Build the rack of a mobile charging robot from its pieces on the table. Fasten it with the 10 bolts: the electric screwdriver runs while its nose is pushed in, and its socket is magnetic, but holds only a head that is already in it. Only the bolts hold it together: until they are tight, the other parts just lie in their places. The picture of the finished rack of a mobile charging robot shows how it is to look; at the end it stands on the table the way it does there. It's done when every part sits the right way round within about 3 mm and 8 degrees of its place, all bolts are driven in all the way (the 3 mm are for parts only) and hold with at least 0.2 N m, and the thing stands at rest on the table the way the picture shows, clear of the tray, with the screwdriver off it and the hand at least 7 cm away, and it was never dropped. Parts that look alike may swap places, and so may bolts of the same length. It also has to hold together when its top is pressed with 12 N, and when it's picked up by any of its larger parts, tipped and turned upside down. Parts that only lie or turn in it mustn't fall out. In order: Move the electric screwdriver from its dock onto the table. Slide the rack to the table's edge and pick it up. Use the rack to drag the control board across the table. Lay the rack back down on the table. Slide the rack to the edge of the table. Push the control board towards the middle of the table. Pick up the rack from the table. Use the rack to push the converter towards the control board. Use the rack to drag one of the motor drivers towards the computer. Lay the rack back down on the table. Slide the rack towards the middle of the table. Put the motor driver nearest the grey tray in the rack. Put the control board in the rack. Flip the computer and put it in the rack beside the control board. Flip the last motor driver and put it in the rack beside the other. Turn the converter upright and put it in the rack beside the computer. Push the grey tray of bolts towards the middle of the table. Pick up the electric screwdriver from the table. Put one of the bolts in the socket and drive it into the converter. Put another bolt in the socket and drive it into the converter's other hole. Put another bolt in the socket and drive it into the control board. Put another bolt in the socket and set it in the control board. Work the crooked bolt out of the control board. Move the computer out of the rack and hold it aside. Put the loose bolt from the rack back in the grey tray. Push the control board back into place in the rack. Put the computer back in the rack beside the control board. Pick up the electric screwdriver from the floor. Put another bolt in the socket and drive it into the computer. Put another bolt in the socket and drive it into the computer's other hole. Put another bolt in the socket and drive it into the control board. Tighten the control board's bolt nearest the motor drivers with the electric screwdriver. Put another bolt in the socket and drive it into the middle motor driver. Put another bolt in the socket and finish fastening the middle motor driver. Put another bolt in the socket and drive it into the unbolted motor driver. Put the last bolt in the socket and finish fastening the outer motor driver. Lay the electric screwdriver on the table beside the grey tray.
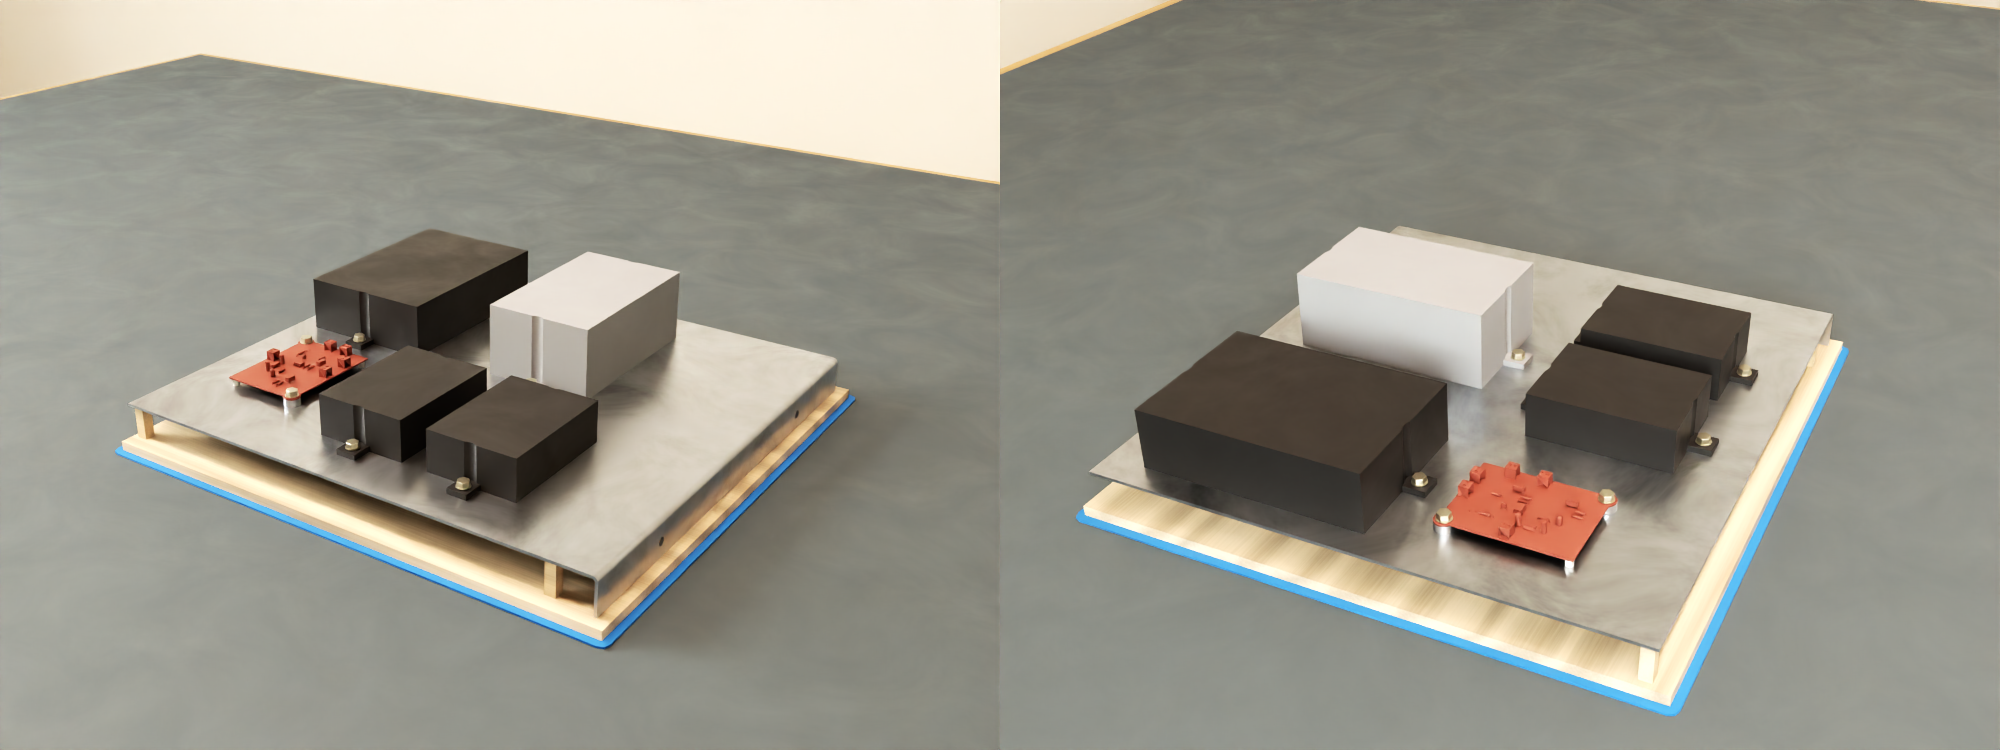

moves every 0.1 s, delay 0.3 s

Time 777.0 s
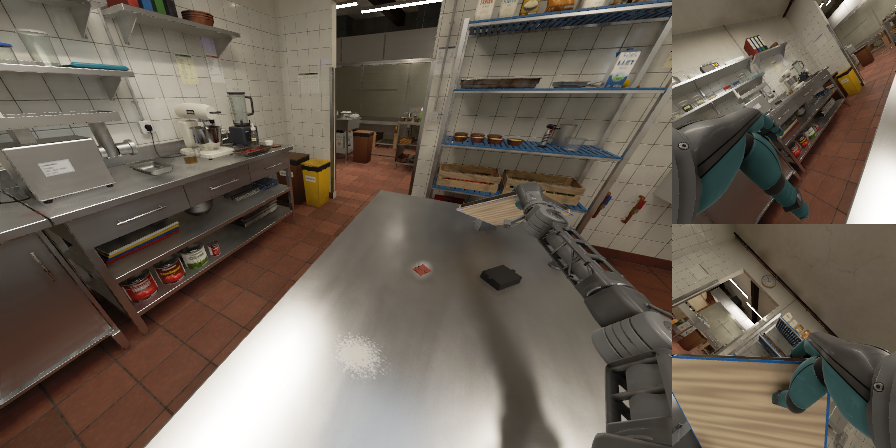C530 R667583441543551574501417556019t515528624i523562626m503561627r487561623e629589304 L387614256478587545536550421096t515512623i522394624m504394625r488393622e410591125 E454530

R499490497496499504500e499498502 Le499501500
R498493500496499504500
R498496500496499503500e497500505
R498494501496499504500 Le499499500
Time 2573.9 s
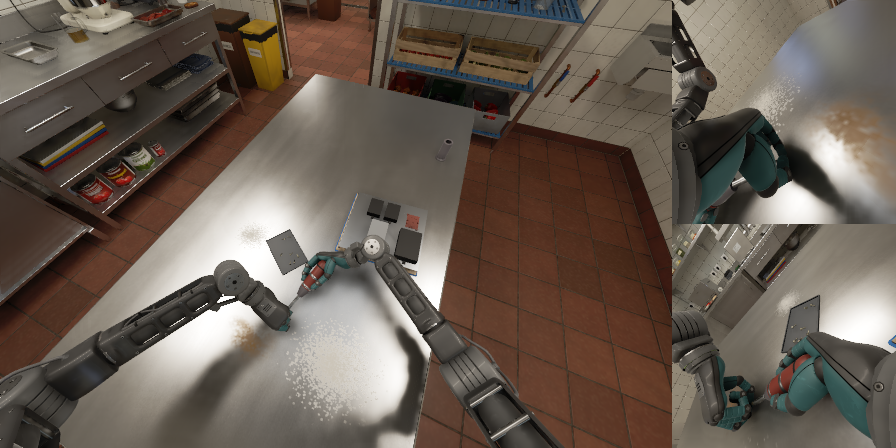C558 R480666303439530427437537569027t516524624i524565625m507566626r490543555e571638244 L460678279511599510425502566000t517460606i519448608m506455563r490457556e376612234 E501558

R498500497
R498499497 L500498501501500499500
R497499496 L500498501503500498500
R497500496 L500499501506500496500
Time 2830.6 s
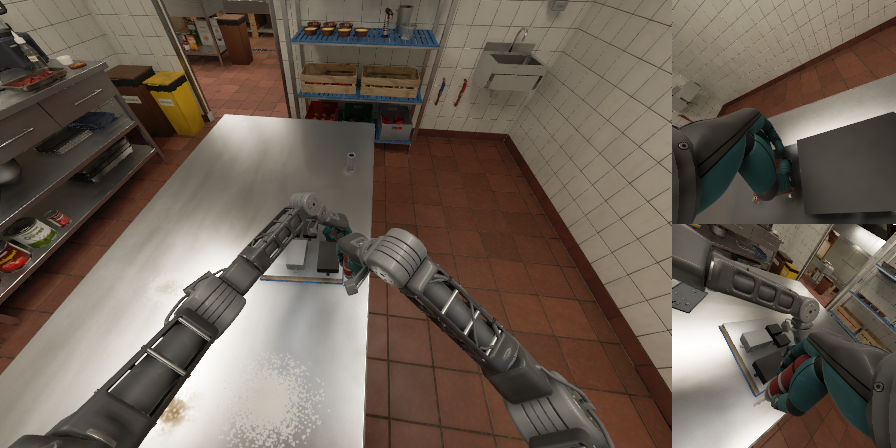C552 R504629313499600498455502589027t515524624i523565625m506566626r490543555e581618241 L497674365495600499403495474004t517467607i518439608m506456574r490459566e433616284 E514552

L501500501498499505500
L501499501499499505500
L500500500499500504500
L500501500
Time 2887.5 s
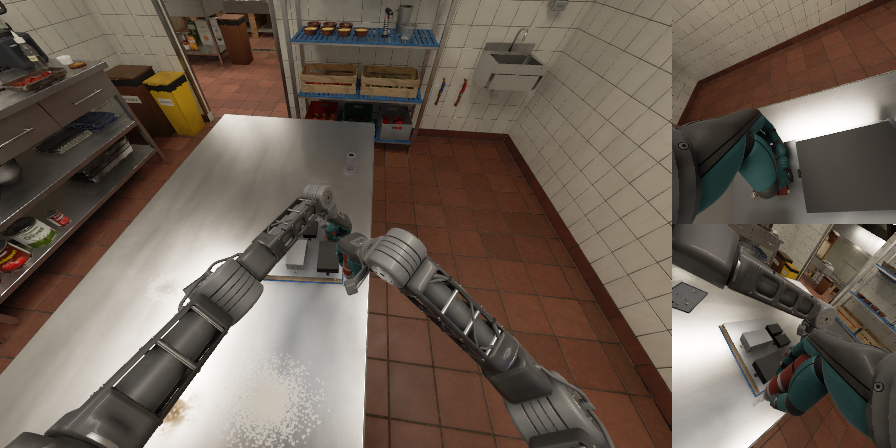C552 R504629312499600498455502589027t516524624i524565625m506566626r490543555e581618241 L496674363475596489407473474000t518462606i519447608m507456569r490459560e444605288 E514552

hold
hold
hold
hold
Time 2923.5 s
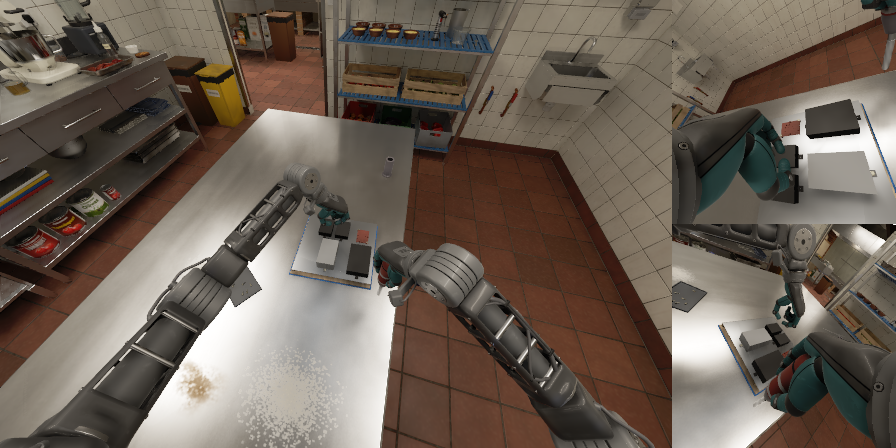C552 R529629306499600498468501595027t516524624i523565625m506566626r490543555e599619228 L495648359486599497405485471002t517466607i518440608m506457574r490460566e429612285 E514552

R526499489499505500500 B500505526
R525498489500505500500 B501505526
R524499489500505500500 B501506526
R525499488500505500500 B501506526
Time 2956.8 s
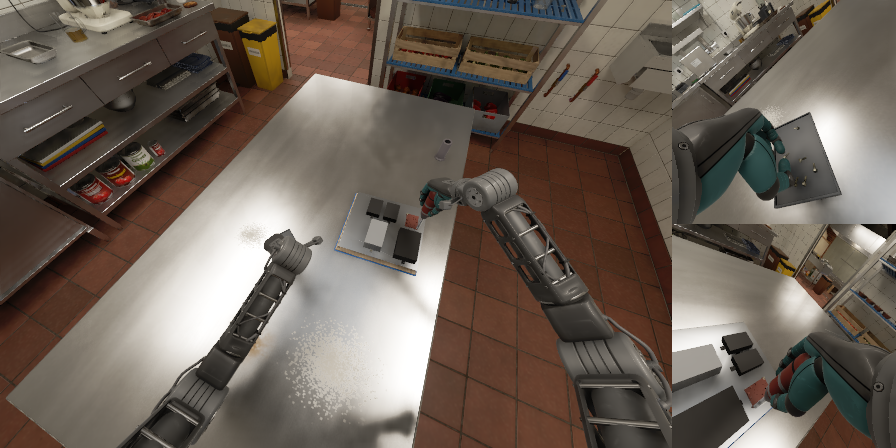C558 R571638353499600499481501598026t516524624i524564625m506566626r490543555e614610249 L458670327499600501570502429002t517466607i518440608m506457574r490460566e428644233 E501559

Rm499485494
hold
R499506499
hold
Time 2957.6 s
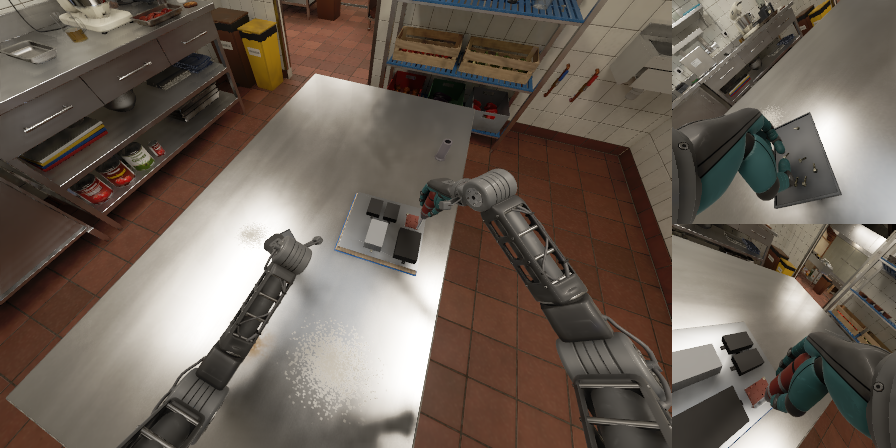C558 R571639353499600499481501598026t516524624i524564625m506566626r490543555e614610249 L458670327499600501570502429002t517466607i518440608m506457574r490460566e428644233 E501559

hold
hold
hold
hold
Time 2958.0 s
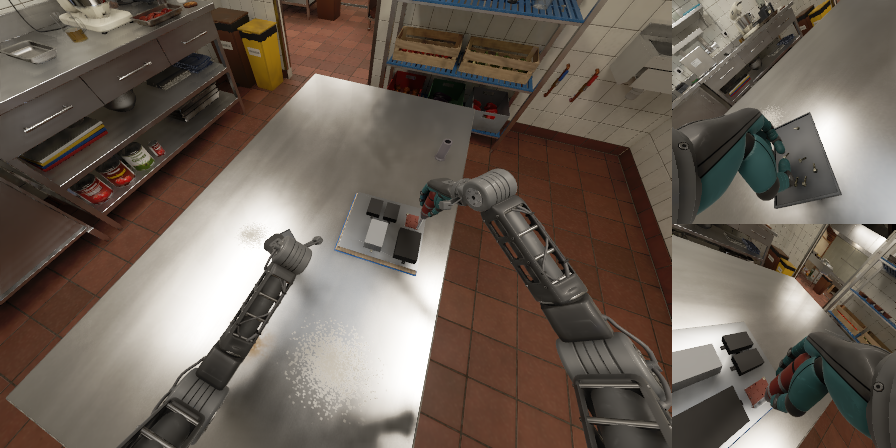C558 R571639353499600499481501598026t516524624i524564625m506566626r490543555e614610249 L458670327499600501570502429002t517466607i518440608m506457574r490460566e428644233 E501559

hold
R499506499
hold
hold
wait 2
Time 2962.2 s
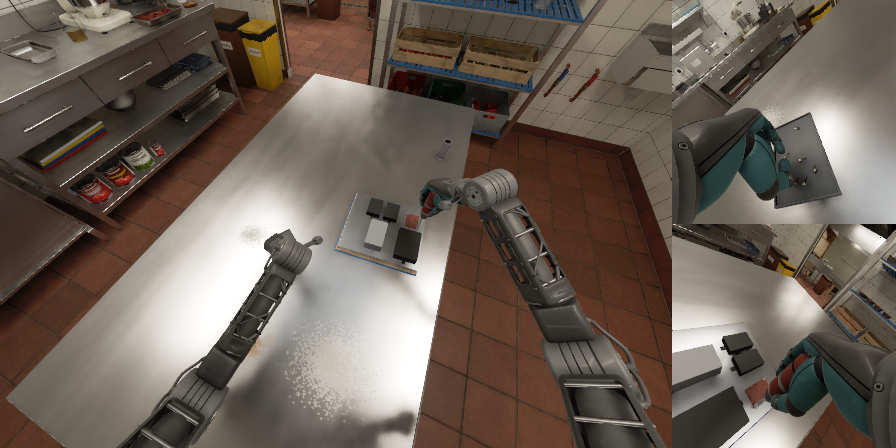C558 R571638353499600499481501598026t515524624i523564626m505566626r490543555e610615249 L458670327499600501570502429002t517466607i518440608m506457574r490460566e428644233 E501559

hold
R499506499
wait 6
Re494508498
Rt503532489
hold
hold
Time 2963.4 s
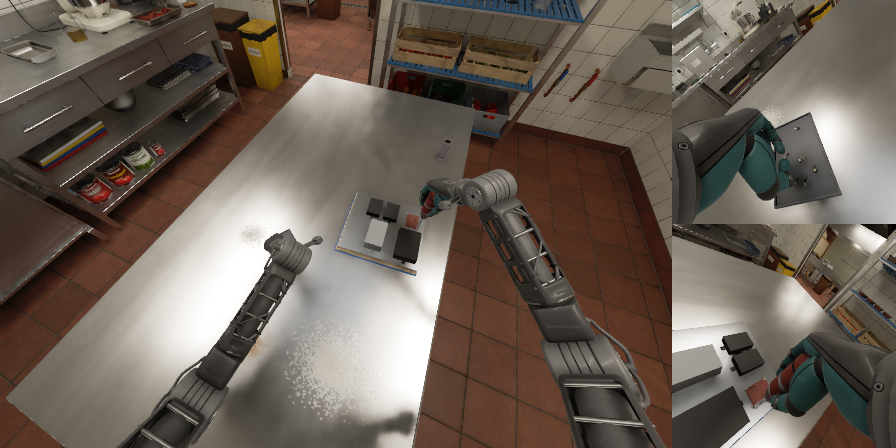C558 R571639353498600499481501598026t515524624i523564626m505566626r490543555e610615249 L458670327499600501570502429002t517466607i518440608m506457574r490460566e428644233 E501559

R500504499
R500502499
R500500499
R500500499
R500500499
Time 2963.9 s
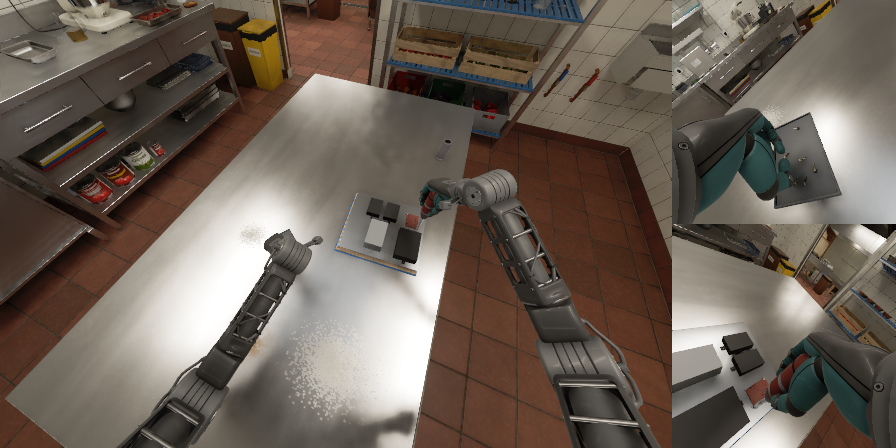C558 R571639353498600499480501598026t515523624i523564625m505566626r490543555e608617249 L458670327499600501570502429002t517466607i518440608m506457574r490460566e428644233 E501559

hold
hold
hold
hold
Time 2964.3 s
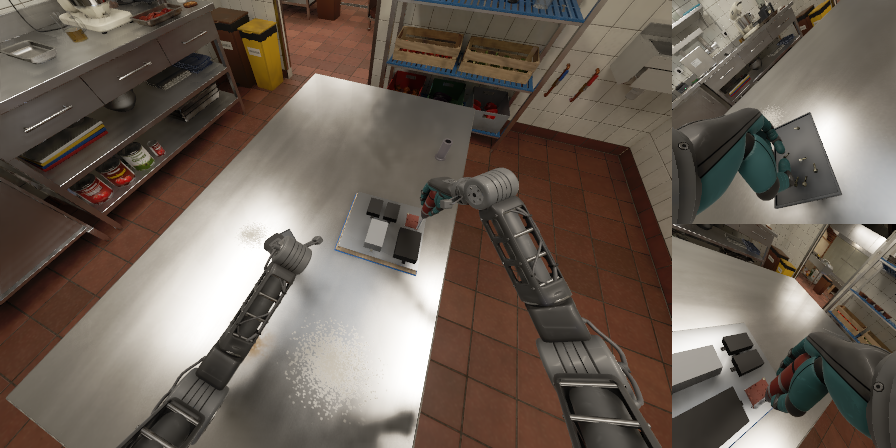C558 R571638353498600499480501598026t515524624i523565626m505566626r490543555e609616249 L458670327499600501570502429002t517466607i518440608m506457574r490460566e428644233 E501559

hold
hold
Rt502532489
R499503500
R499504500
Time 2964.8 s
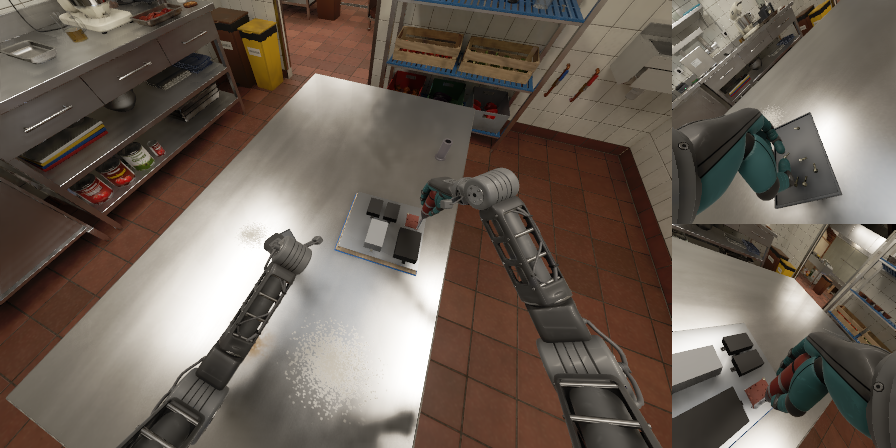C558 R571638353498600499481501598026t515524624i523565626m505566626r490543555e609616249 L458670327499600501570502429002t517466607i518440608m506457574r490460566e428644233 E501559

hold
R500504499
R500505499
hold
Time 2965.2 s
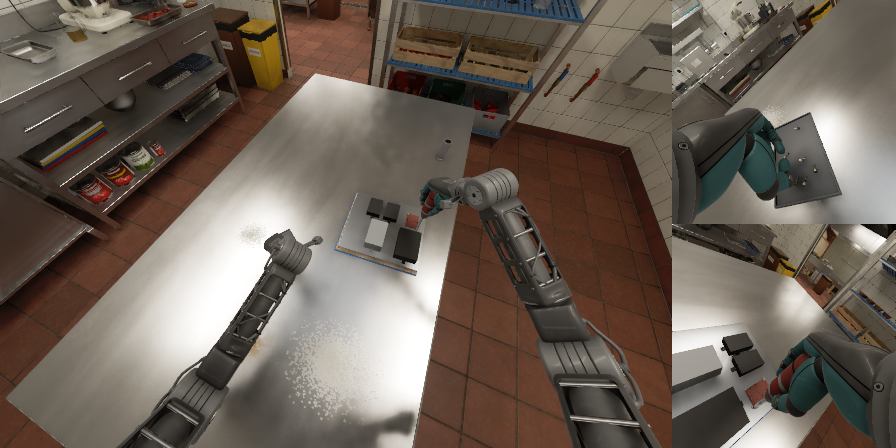C558 R571638353498600499481501598026t514524624i523564625m505566626r490543555e608616249 L458670327499600501570502429002t517466607i518440608m506457574r490460566e428644233 E501559

hold
hold
R500505499
hold
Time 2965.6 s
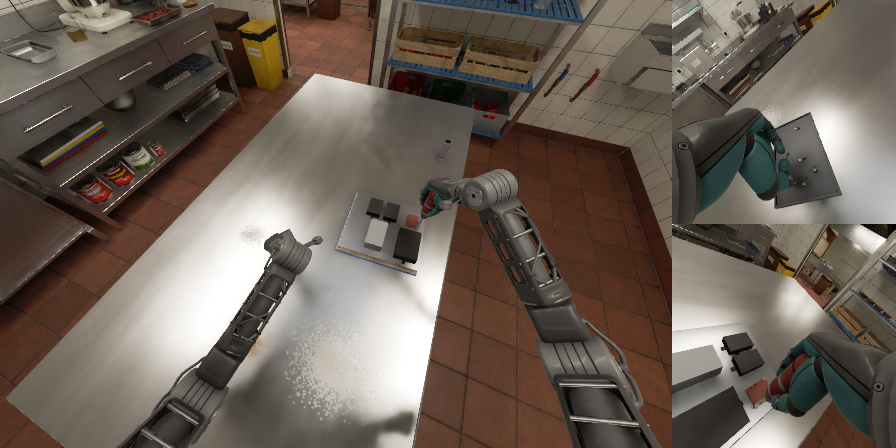C558 R571638353498600499481501598026t514524624i523564625m505566626r490543555e608617249 L458670327499600501570502429002t517466607i518440608m506457574r490460566e428644233 E501559

hold
R499505499t503532489
hold
hold
R500505499
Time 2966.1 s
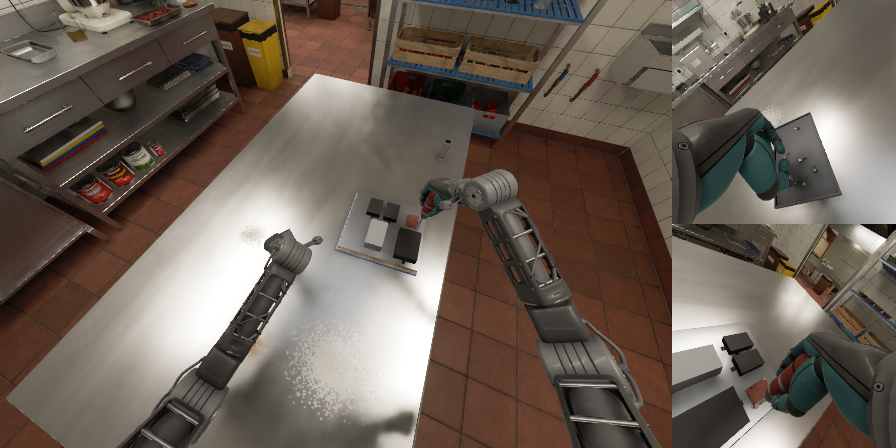C558 R571639353498600499481501598026t514524624i523564625m505566626r490543555e608617249 L458670327499600501570502429002t517466607i518440608m506457574r490460566e428644233 E501559

hold
hold
hold
hold
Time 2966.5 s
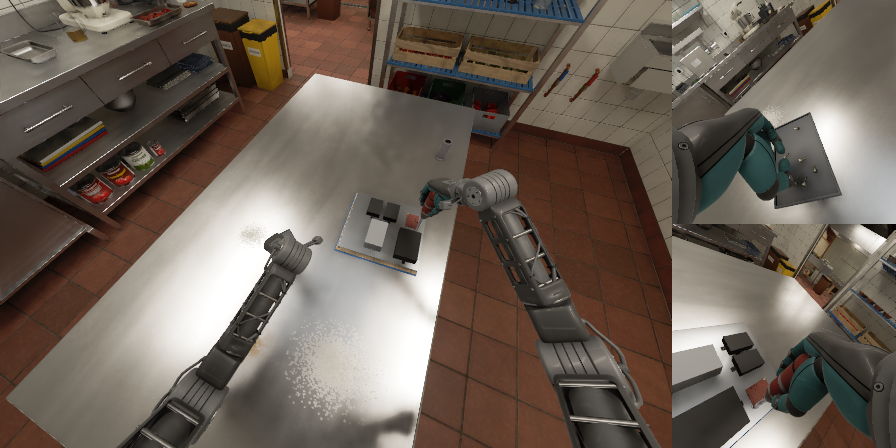C558 R571639353498600499481501598026t514524624i523564625m505566626r490543555e608617249 L458670327499600501570502429002t517466607i518440608m506457574r490460566e428644233 E501559

hold
Re495506498
hold
hold
hold
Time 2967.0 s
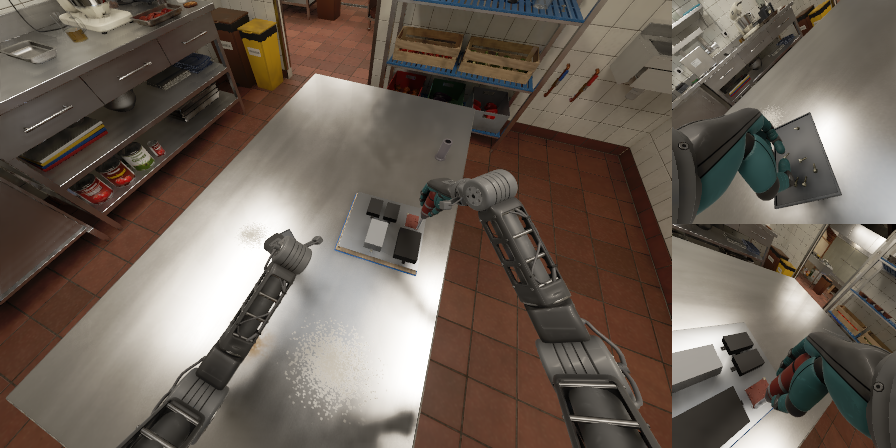C558 R571639353498600499481501598026t514524624i523564625m505566626r490543555e608617249 L458670327499600501570502429002t517466607i518440608m506457574r490460566e428644233 E501559

R499503499
R499501499
R499500499
R499499499t504532489
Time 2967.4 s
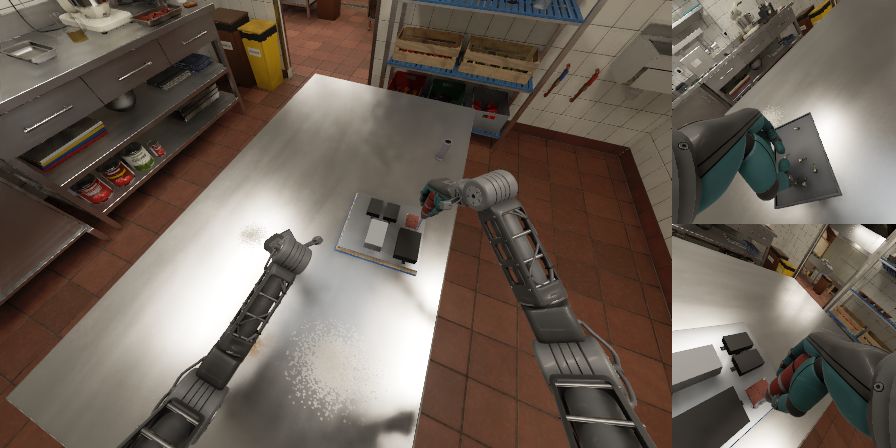C558 R571639353498600499481501598026t514524624i523564625m505566626r490543555e607618249 L458670327499600501570502429002t517466607i518440608m506457574r490460566e428644233 E501559

hold
hold
R500501500
hold
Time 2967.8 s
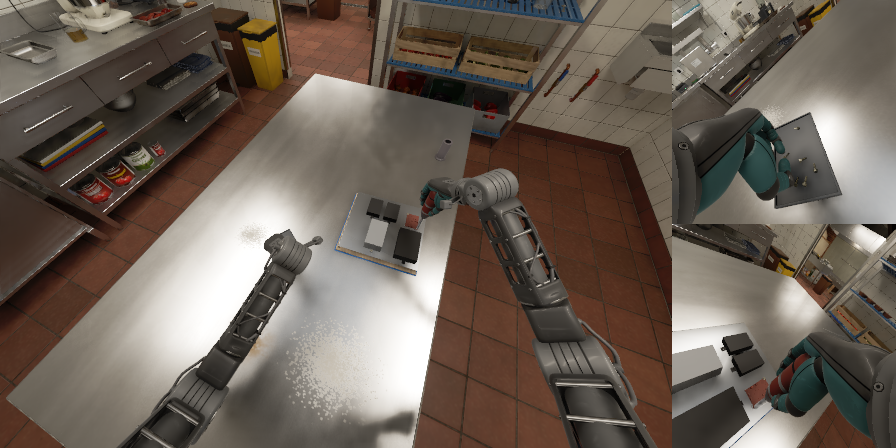C558 R571638353498600499481501598026t514524624i523564625m505566626r490543555e607618249 L458670327499600501570502429002t517466607i518440608m506457574r490460566e428644233 E501559

hold
hold
hold
hold
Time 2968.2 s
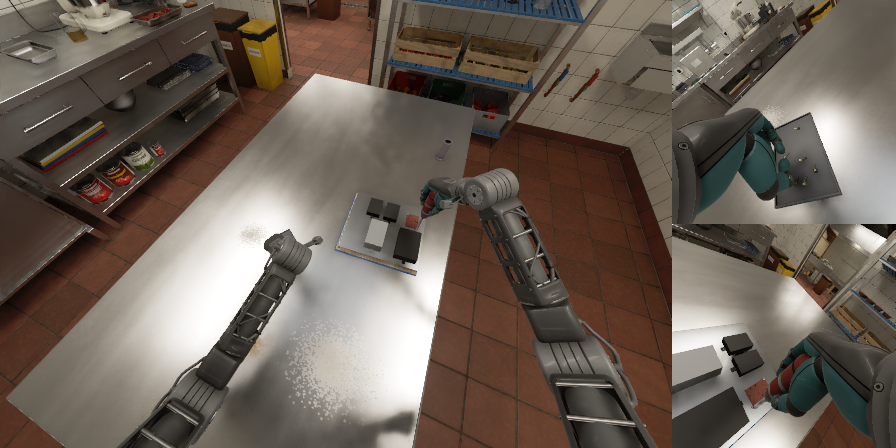C558 R571638353498600499481501598026t514524624i523564625m505566626r490543555e607617249 L458670327499600501570502429002t517466607i518440608m506457574r490460566e428644233 E501559

hold
hold
hold
hold
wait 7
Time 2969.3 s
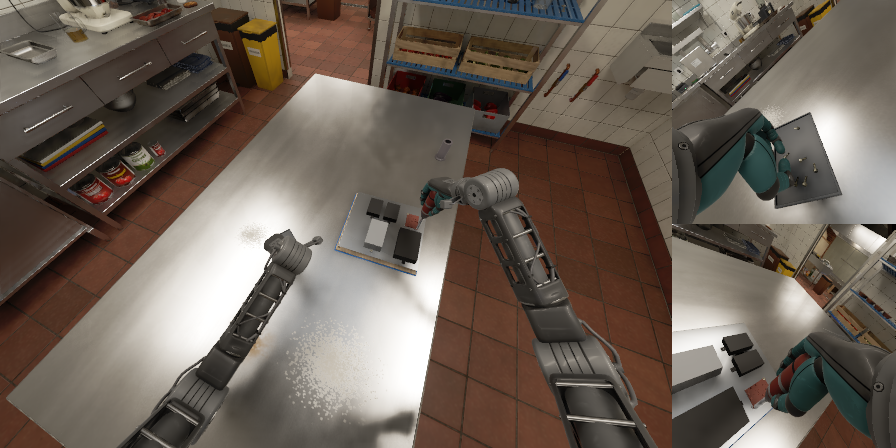C558 R571638353498600499481501598026t514524624i523564625m505566626r490543555e607617249 L458670327499600501570502429002t517466607i518440608m506457574r490460566e428644233 E501559

hold
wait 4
Rt503532489
hold
hold
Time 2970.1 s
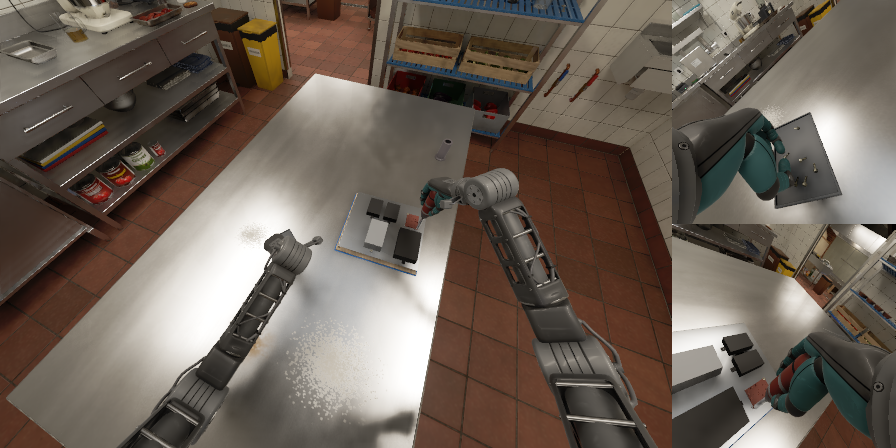C558 R571638353498600499481501598026t514524624i523564625m505566626r490543555e607617249 L458670327499600501570502429002t517466607i518440608m506457574r490460566e428644233 E501559

hold
hold
hold
hold
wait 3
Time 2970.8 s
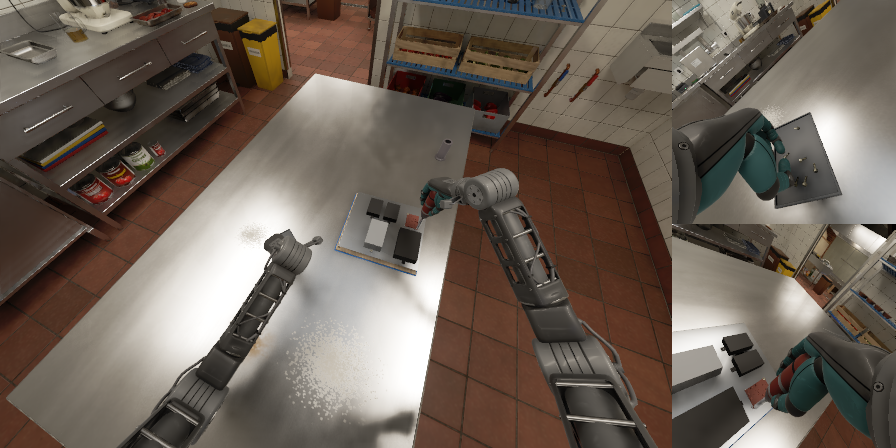C558 R571638353498600499481501598026t514524624i523564625m505566626r490543555e607617249 L458670327499600501570502429002t517466607i518440608m506457574r490460566e428644233 E501559

hold
hold
hold
hold
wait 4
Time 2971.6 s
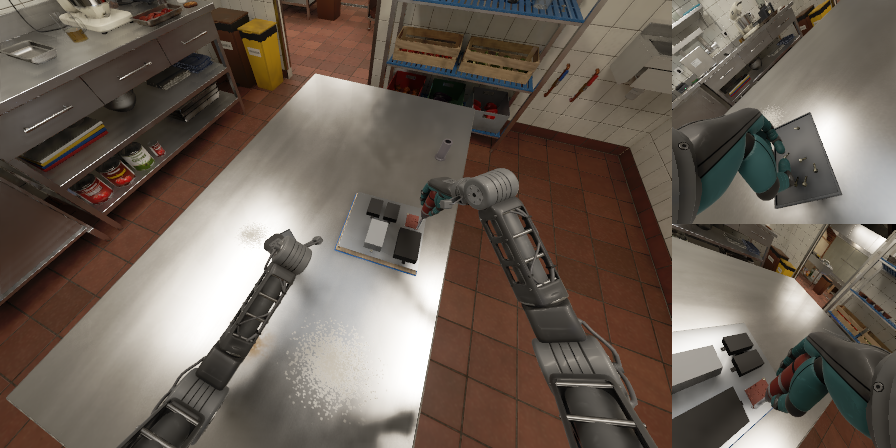C558 R571638353498600499481501598026t514524624i523564625m505566626r490543555e607617249 L458670327499600501570502429002t517466607i518440608m506457574r490460566e428644233 E501559

hold
hold
hold
hold
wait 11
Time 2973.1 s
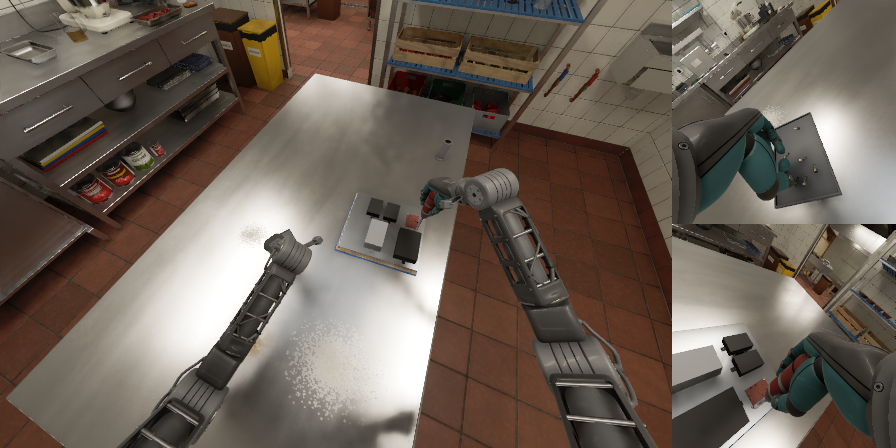C558 R571638353498600499481501598026t514524624i523564625m505566626r490543555e607617249 L458670327499600501570502429002t517466607i518440608m506457574r490460566e428644233 E501559

hold
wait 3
Rm500486495
hold
hold
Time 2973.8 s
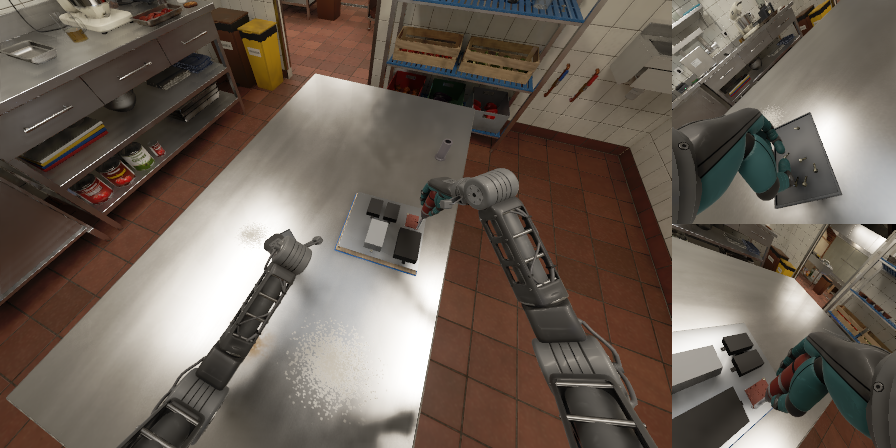C558 R571638353498600499481501598026t514524624i523564625m505566626r490543555e607617249 L458670327499600501570502429002t517466607i518440608m506457574r490460566e428644233 E501559

hold
Rm501485494
hold
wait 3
R500499499t504532489
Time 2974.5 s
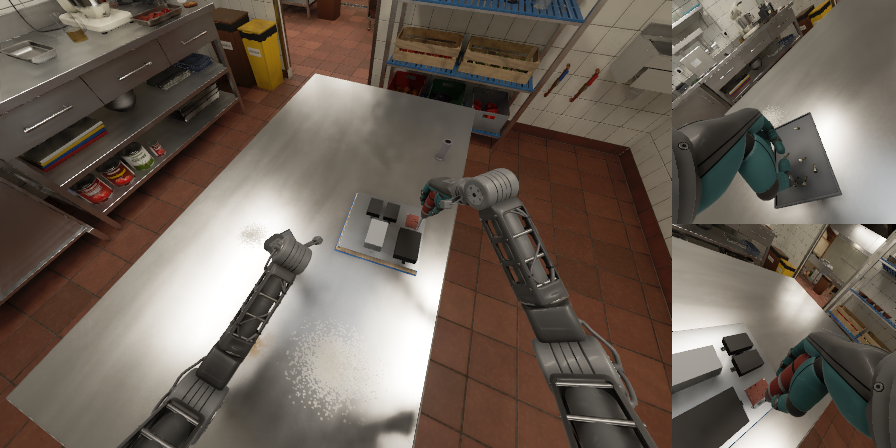C558 R571638353498600499481501598027t514524624i523564625m507566626r490543555e607617249 L458670327499600501570502429002t517466607i518440608m506457574r490460566e428644233 E501559

R500498499
R500497500m499485494
R500496501
hold
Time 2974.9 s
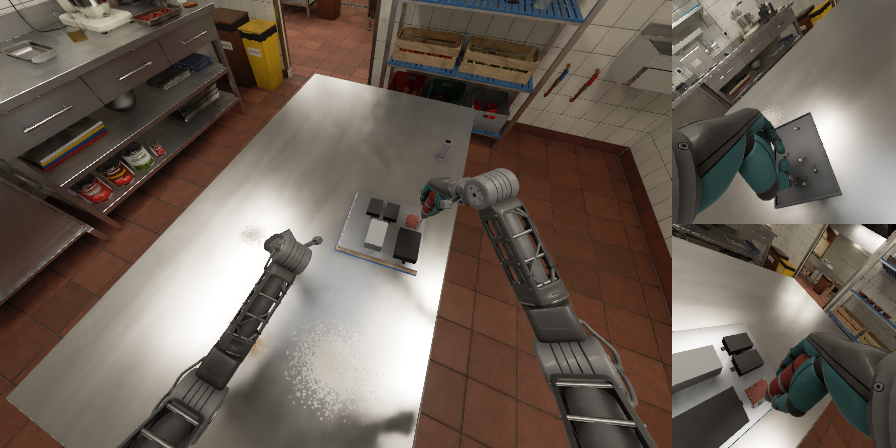C558 R571638352498600499481501598027t514524624i523564625m507566626r490543555e607617249 L458670327499600501570502429002t517466607i518440608m506457574r490460566e428644233 E501559

hold
R500498500t504532489
hold
hold
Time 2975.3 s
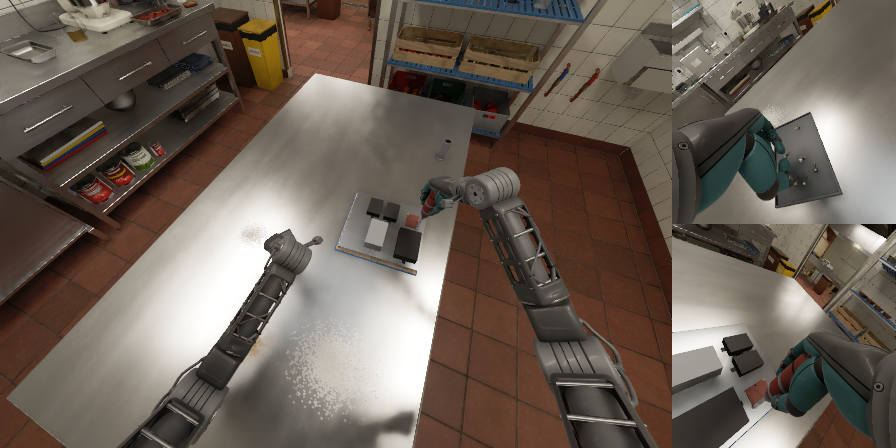C558 R571637353498600499481501598027t514524624i523564625m507566626r490543555e607617249 L458670327499600501570502429002t517466607i518440608m506457574r490460566e428644233 E501559

hold
hold
hold
hold
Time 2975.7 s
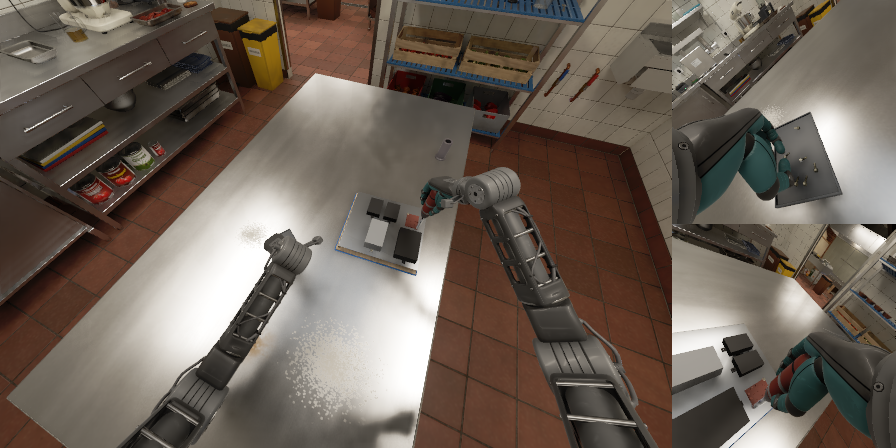C558 R571637353498600499481501598027t515523624i523565626m507566626r490543555e607617249 L458670327499600501570502429002t517466607i518440608m506457574r490460566e428644233 E501559

hold
R500498501
R500496501
R500495500
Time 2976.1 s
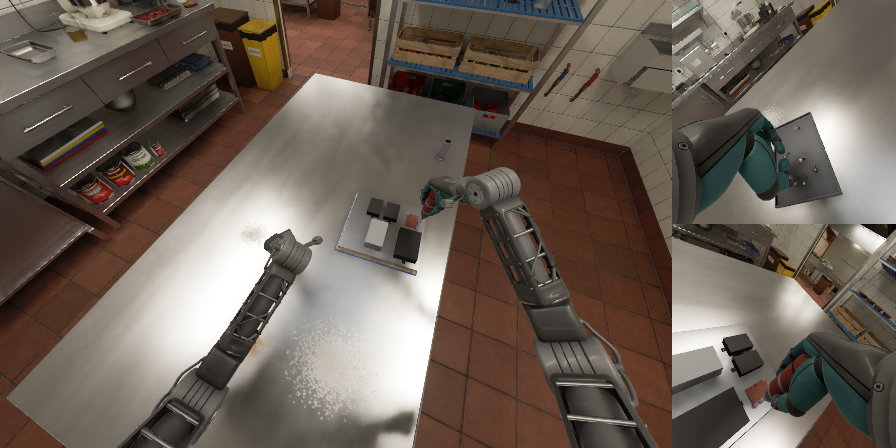C558 R571637353498600499481501598027t515523624i523565626m507566626r490543555e607617249 L458670327499600501570502429002t517466607i518440608m506457574r490460566e428644233 E501559

R500495500
R500496500
hold
Rm499485494
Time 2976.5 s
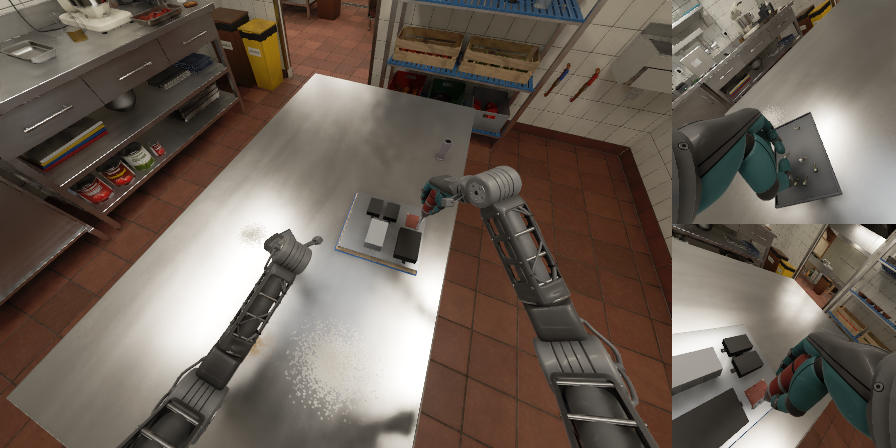C558 R571636353498600499481501598027t515523624i523565625m507566626r490543555e607617250 L458670327499600501570502429002t517466607i518440608m506457574r490460566e428644233 E501559

Rt504532489
hold
hold
Ri499485495
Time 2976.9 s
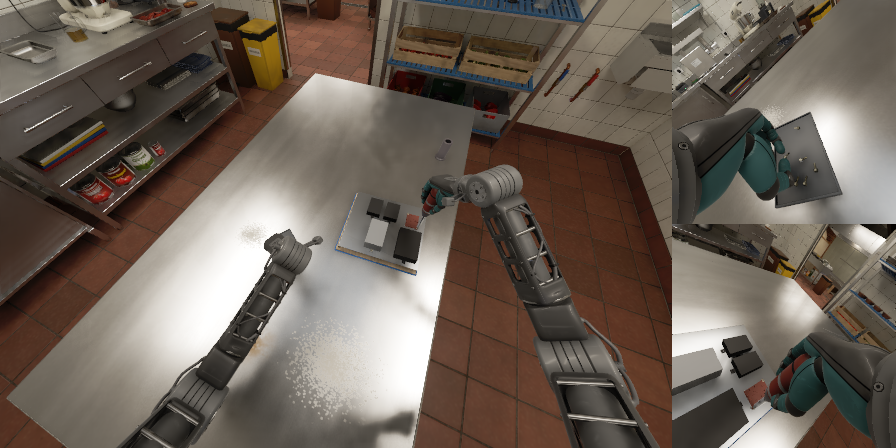C558 R571635353498600499481501598027t515524624i523565626m506566626r490543555e607617250 L458670327499600501570502429002t517466607i518440608m506457574r490460566e428644233 E501559

hold
hold
hold
hold
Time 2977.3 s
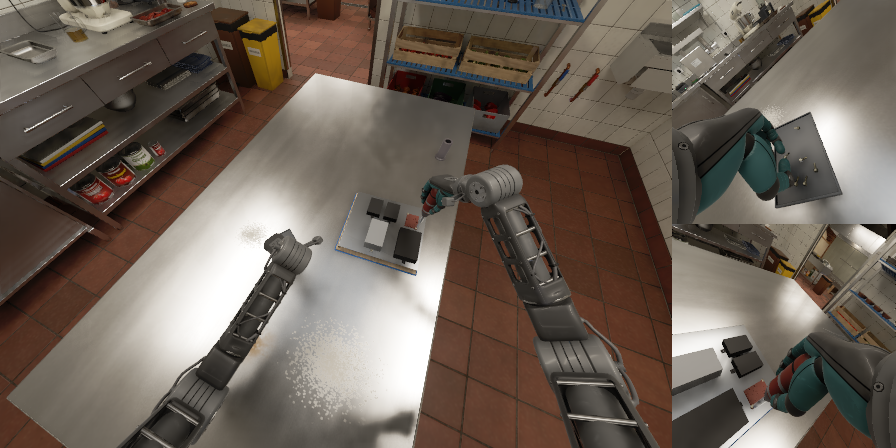C558 R571635353498600499481501598027t516524624i524565626m506566626r490543555e607617250 L458670327499600501570502429002t517466607i518440608m506457574r490460566e428644233 E501559

hold
hold
hold
hold
hold
hold
hold
hold
hold
Ri497485495
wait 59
R500494500 L500495501t500503500i499497500
R501484500 L500485502
R500475495 L500476504500502500500e497496511
R499471483 L500473509499506500500
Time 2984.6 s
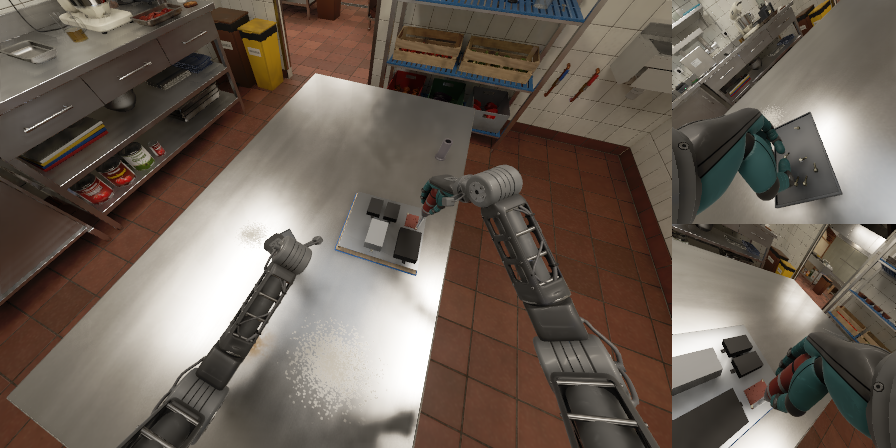C558 R571635352498600499481501598027t516524624i524564626m506566626r490543555e607617250 L458670327499600501570502429002t517466607i518440608m506457574r490460566e428644233 E501559

R496476469i497484494 L499477511499510500500
R495487458 L498485510498514500500
R494497451 L499492508498518500500
R494501449 L499494509498519500500
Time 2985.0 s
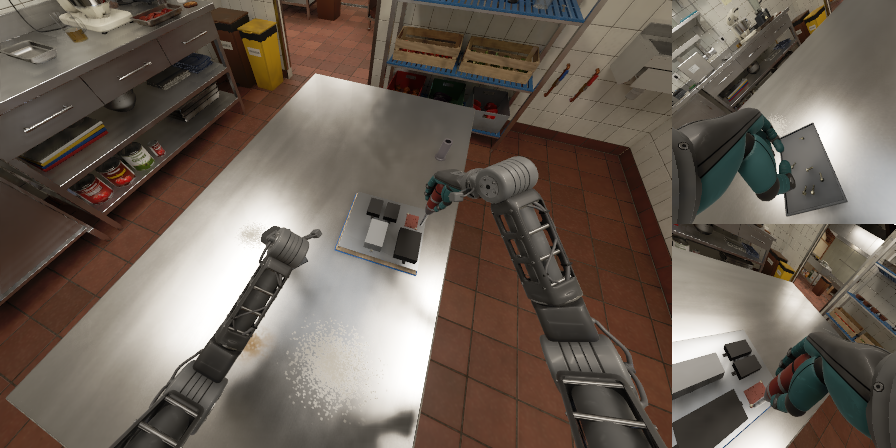C558 R570626348498600499481500598027t516524624i524564626m506566626r490543555e609615250 L458660329499600501566501425006t517468606i518437608m506457574r490460566e427642236 E501559

R494500450 L500494510498519500500
R494500450 L500494511498519500500
R494500450 L499495511498519500500
R494502452 L499495511498518500500
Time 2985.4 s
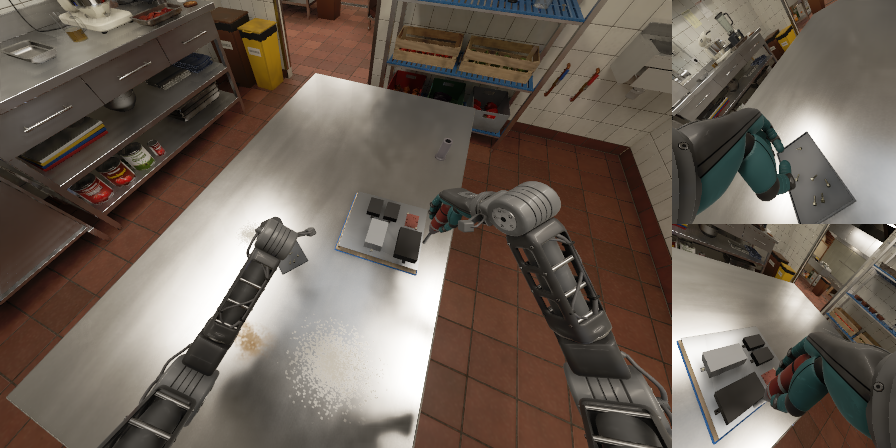C558 R568624328498600500481500598027t516524624i524564625m506566626r490543555e617617239 L458656333498600498546499411006t517468606i518437608m506457574r490460566e423640239 E501559

R495502458499499501500 L500495512499518500500
R497502468 L500495513499519499500
R498501479 L499495513498519500500
L499495512498519500500
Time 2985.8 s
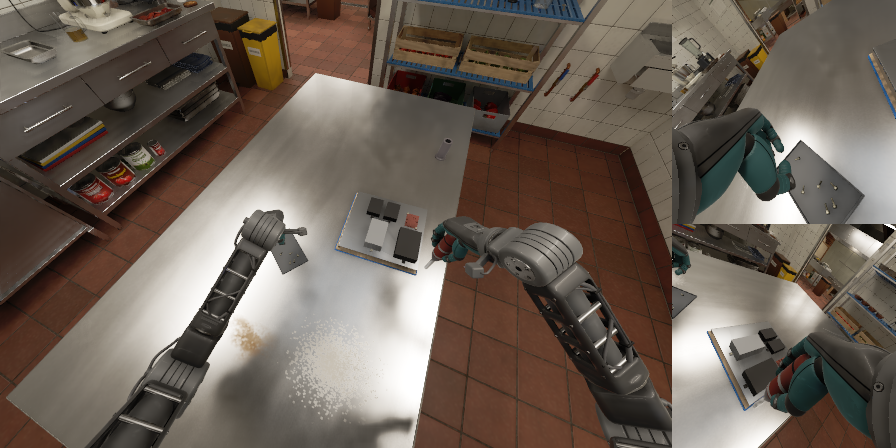C558 R565625308498600500481500598027t516524624i524564625m506566626r490543555e623617224 L457654337497600496520496402006t517468606i518437608m506457574r490460566e418637242 E501559

L500495513498518500500
L500495513498518500500
L500495512498519500500
L500495512498519499500
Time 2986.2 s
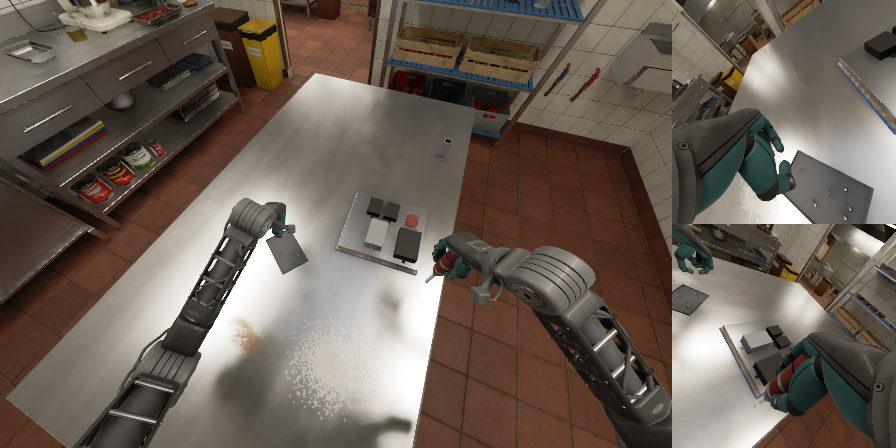C558 R565625301497600499480500598027t516524624i524564625m506566626r490543555e626616216 L457652342496600494493494400006t517468606i518437608m506457574r490460566e415634246 E501559

L499495512498518499500
R500499500 L499495512499518500500
L500495512499519500500
L501496511498519500500
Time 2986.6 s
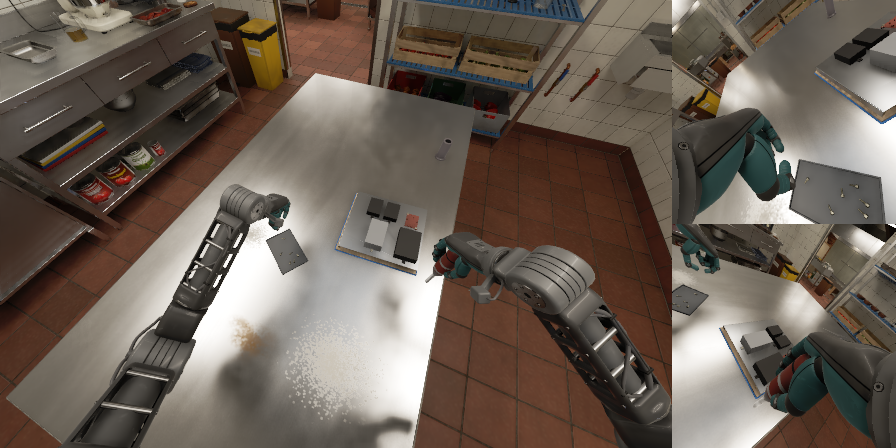C558 R565625301497600499480501598027t516524624i524564625m506566626r490543555e626616217 L457650347494600492467491406006t517468606i518437608m506457574r490460566e412630252 E501559

L500495512498519500500
L500495512498519500500
L500495511498517500500
L500496510498515500500
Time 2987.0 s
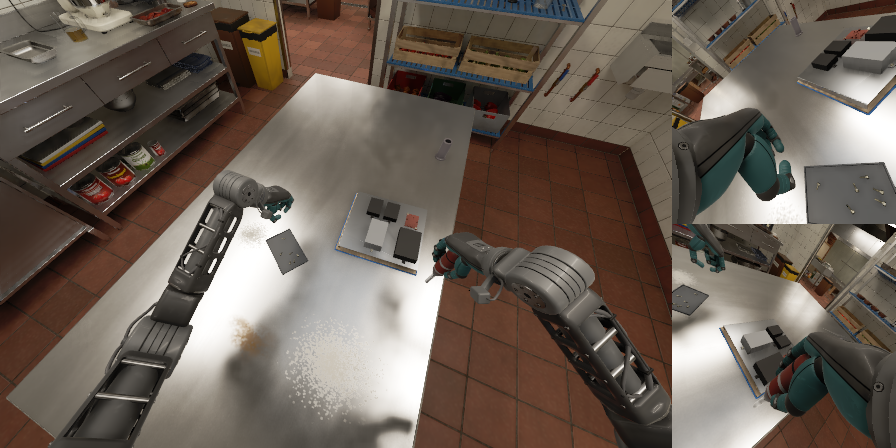C558 R565625301497600499480501598027t516524624i524564625m506566626r490543555e626616216 L457649352492599492443489418006t517468606i518437608m506457574r490460566e412624257 E501559

L500497508499512500500
L500498505499508500500
L500499503500504500500
L500500501
